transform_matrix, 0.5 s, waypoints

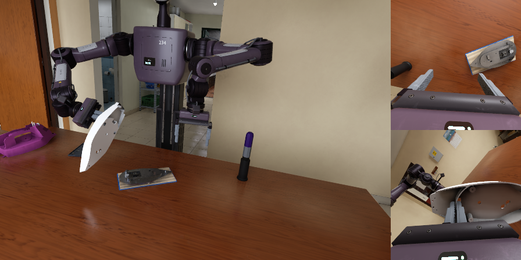R 498 -18 237, 1 100 -7, 70 -6 -71, 3. L 410 294 172, 3 -1 -100, 21 -98 2, 110. Base. Camera 1186 501 493, -92 -23 -32, -27 96 8
right matrix: 0.714 0.701 0.010 0.498 0.045 -0.060 0.997 -0.018 0.699 -0.711 -0.074 0.237; gripper: 0.003
left matrix: 0.978 0.208 0.034 0.410 0.208 -0.978 -0.013 0.294 0.031 0.020 -0.999 0.172; gripper: 0.110
base: 0.000 0.000 0.000

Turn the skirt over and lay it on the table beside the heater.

right matrix: 0.709 0.705 0.010 0.496 -0.005 -0.009 1.000 -0.011 0.705 -0.709 -0.003 0.244; gripper: 0.000
left matrix: 0.816 -0.406 0.411 0.445 -0.477 -0.874 0.085 0.247 0.325 -0.266 -0.908 0.184
base: 0.000 -0.001 0.000
